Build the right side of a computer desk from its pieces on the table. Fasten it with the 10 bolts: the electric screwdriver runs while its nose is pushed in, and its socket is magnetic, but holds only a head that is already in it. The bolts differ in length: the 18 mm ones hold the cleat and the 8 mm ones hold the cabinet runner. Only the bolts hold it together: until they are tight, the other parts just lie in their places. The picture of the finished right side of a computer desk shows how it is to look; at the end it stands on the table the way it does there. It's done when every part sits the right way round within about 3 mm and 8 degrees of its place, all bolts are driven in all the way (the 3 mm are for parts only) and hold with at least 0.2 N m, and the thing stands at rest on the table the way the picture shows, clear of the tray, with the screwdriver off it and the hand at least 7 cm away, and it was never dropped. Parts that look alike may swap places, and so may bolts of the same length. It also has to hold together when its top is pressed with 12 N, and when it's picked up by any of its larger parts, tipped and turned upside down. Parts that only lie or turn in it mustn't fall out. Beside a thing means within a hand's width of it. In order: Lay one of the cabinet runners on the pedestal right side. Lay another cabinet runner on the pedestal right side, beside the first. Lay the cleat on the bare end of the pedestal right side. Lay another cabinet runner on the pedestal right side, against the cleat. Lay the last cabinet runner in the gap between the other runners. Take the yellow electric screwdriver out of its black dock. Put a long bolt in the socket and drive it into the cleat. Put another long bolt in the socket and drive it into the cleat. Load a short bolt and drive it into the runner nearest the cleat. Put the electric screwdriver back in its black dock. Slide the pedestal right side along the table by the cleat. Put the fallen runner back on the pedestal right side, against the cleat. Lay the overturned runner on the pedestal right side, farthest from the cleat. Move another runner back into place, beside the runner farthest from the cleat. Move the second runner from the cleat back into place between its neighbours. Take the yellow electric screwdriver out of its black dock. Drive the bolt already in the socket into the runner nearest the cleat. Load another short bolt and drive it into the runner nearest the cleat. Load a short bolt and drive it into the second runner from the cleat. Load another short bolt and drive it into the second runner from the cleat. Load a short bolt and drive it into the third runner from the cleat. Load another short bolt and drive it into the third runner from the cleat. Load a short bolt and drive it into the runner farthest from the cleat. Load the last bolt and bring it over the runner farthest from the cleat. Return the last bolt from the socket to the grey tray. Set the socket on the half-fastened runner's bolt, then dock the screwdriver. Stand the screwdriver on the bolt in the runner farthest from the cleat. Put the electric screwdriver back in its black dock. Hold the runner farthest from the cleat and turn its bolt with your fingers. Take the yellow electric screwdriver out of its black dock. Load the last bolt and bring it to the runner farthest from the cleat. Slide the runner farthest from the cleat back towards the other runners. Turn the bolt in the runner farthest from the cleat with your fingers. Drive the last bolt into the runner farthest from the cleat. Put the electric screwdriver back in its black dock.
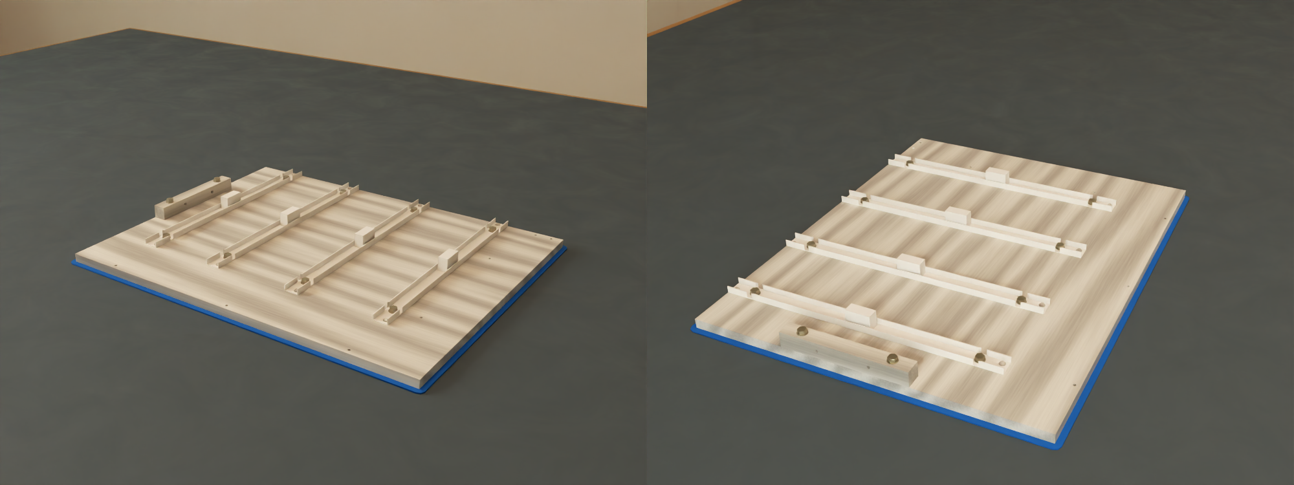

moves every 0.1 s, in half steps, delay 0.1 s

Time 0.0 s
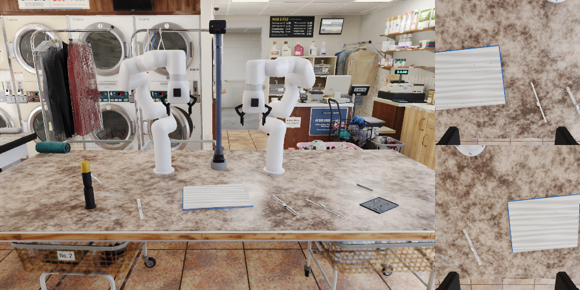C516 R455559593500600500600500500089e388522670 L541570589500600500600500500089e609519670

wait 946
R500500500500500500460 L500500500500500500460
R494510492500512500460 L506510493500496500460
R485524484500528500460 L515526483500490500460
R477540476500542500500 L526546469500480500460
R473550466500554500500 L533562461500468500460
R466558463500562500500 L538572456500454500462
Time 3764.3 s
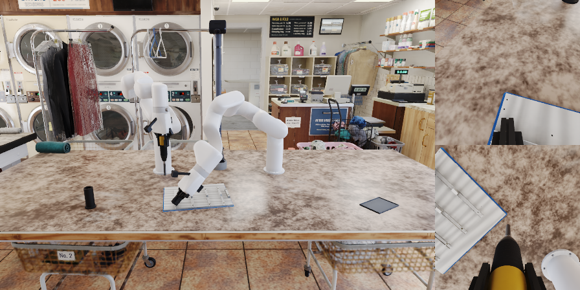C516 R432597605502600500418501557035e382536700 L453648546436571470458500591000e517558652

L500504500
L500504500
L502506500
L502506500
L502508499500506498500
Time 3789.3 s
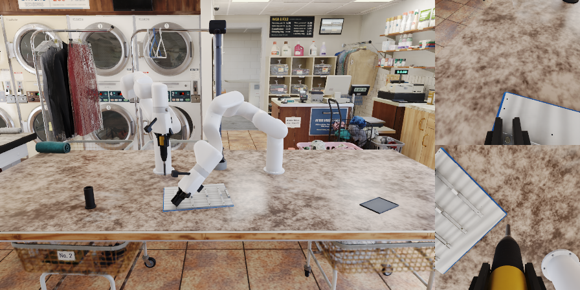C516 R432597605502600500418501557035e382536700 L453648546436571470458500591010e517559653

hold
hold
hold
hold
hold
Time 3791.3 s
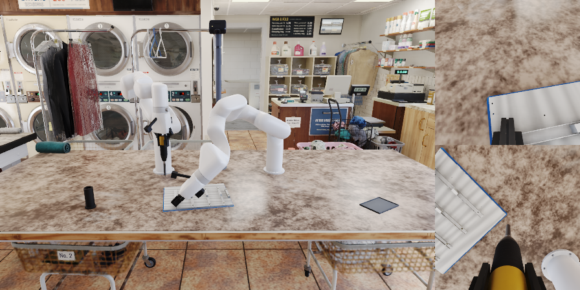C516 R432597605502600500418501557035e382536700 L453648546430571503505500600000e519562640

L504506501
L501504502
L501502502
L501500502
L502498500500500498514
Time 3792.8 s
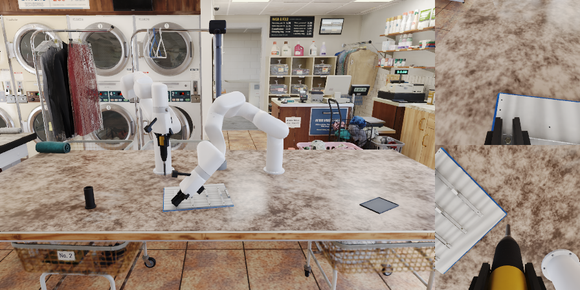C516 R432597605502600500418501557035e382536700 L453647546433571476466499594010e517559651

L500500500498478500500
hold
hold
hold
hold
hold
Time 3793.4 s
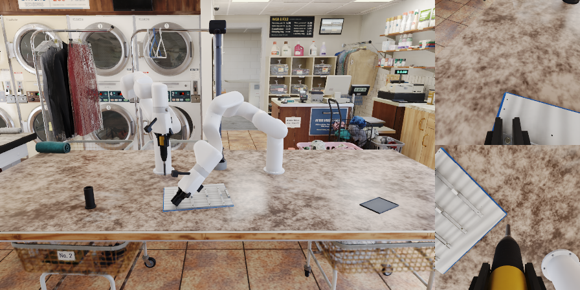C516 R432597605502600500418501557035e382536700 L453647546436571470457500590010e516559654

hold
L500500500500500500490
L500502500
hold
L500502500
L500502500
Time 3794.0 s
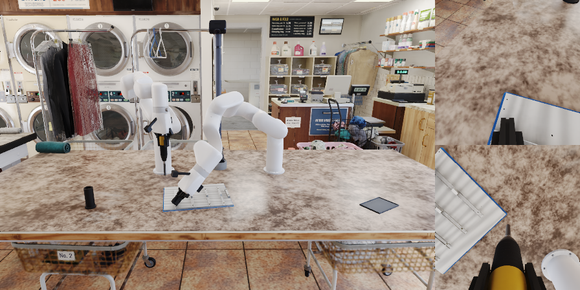C516 R432597605502600500418501557035e382536700 L453648546436571470457500590000e516560654

L500504500
L500506498
L500506498
L502506499
L502508500500510498500
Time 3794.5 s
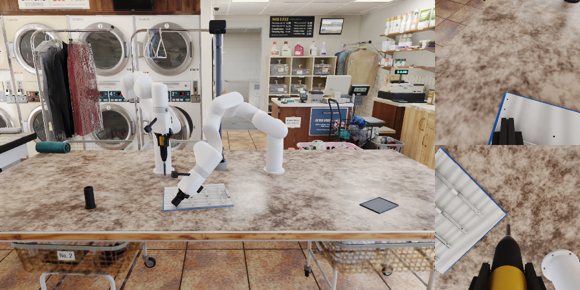C516 R432597605502600500418501557035e382536700 L453648546436571470457500590000e516560653

L502508500500524498500
L502508500500534500500
L502508500500538500500
L501508502500538498500
L503508503500538498500e509508455
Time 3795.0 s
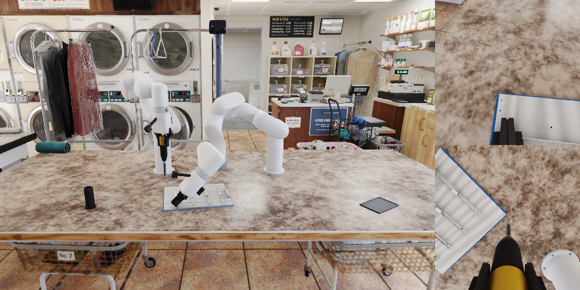C516 R432597605502600500418501557035e382536700 L453648546431570484478501598000e517560647

L503508503502538499500
L503508503502538500500
L503508503500528500500
hold
L501504502
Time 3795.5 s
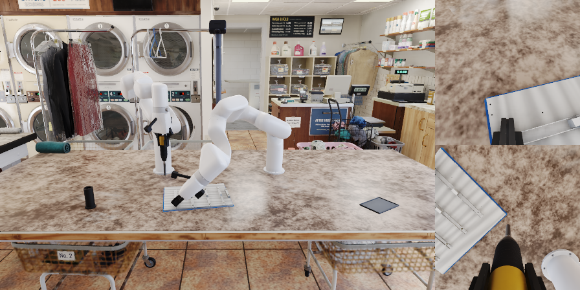C516 R432597605502600500418501557035e382536700 L453648546429570507510501599000e520563637

L501502502
L501500502
L500498502500500498514
L500496500500500500510
L498494500
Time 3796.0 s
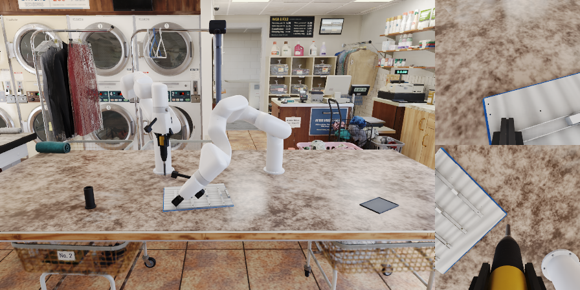C516 R432597605502600500418501557035e382536700 L453648547430571508511500599000e520563637

L500496498500490500500
L500496500500476500500
L500498502500466500500
L500500500500464500500
L500500500500464500500
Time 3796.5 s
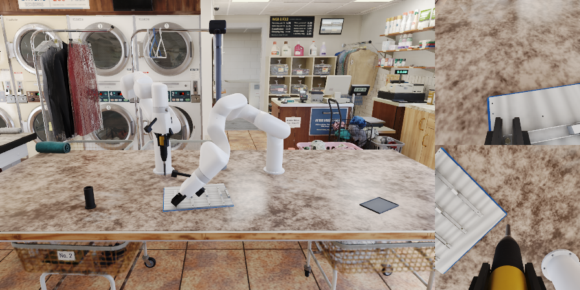C516 R432597605502600500418501557035e382536700 L453647547429571497496500600010e519561642

L500502500500462500500
L498502500500462500500
L500500498500462500500
L500500500499472498500
hold
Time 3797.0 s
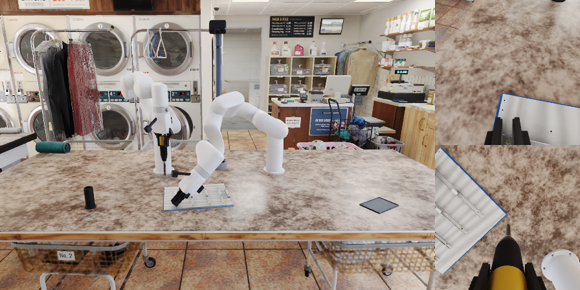C516 R432597605502600500418501557035e382536700 L453647546434571474463499593010e517560652

hold
hold
L500502502
hold
hold
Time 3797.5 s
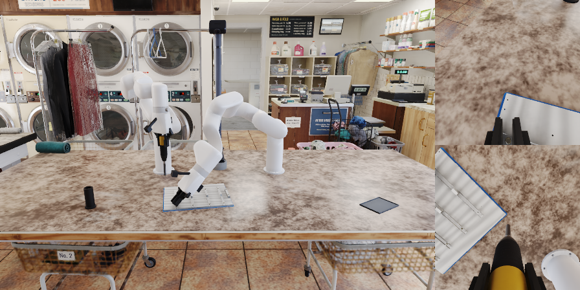C516 R432597605502600500418501557035e382536700 L453647546436571470458501591010e516560654

hold
hold
hold
hold
hold
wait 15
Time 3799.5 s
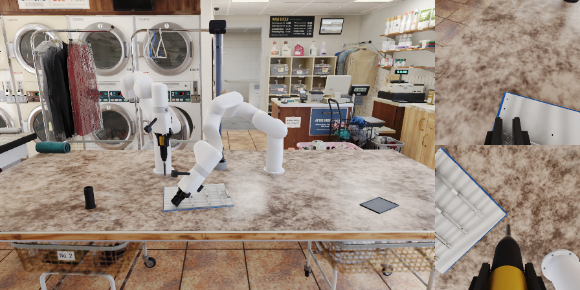C516 R432597605502600500418501557035e382536700 L453648546436571470458501591010e516560654

hold
hold
hold
hold
hold
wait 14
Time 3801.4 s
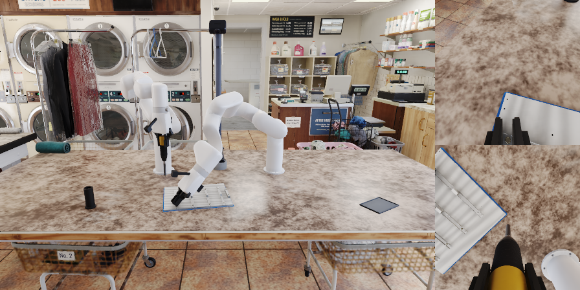C516 R432597605502600500418501557035e382536700 L453648546436571470458501591010e516560654

hold
hold
hold
hold
L500500500500500500490
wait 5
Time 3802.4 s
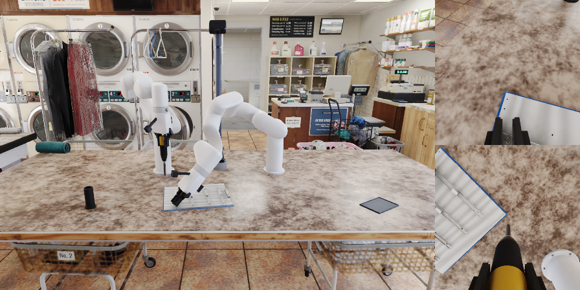C516 R432597605502600500418501557035e382536700 L453648546436571470458501591010e516560654

hold
hold
hold
L500502500
L500504500
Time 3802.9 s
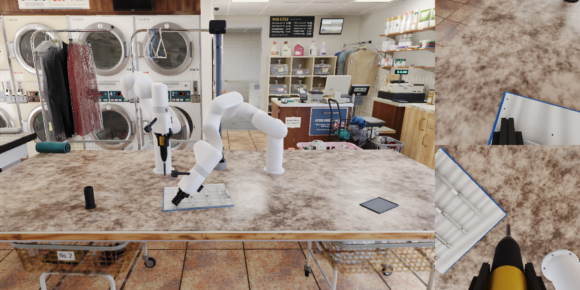C516 R432597605502600500418501557035e382536700 L453648546436571470458501591000e516560654

L500506500
L500504498e501498494
L500504498
L500506500
L500508502500512500500
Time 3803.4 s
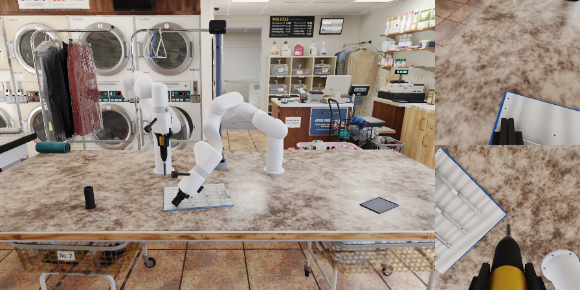C516 R432597605502600500418501557035e382536700 L453648546436571470458501591000e516560653

L500508502502526500500
L501508502502536500500
L501508502500538500500
L501508502500538500500
L501508502500538498500
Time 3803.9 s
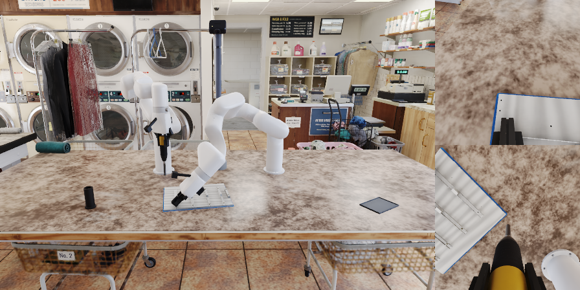C516 R432597605502600500418501557035e382536700 L453648546430570488483501599000e518561645

L501508502500538498500
L503508503502536500500
L503508503502524500500
L503506503
L501504502500502498500
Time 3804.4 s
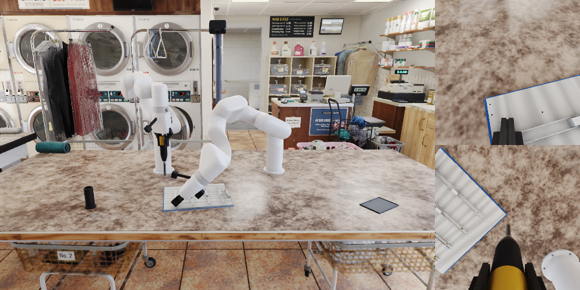C516 R432597605502600500418501557035e382536700 L453648546429570507511501599000e519564637

L501502502
L500500502
L500498502500500500514
L500496502500500500504
L500494500
